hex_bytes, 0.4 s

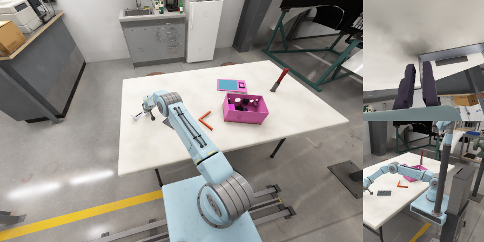R -279 777 720, -37 87 33, -67 -1 -74, 13. Base. Camera 1564, 0 78 63, 100 0 0

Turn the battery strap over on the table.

7FB7FE83B800800800D0D800800800
